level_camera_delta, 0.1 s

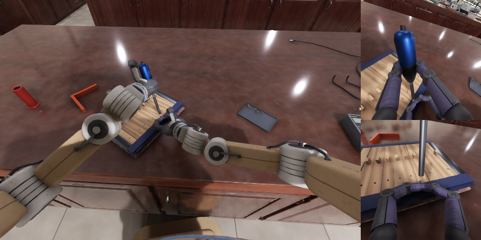R -81 512 437, -54 41 74, 81 0 59, 0, tips 0 -5 129, 0 5 130. L -92 356 485, 19 37 91, 95 -31 -7, 21, tips 0 -9 150, 0 -46 156. Base. Head -8 50. Camera 543, 0 77 64, 100 0 0

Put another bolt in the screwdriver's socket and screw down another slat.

Rt500501500i500495496 L501504499500500500485t502448453i498572483 B500500500 E500500
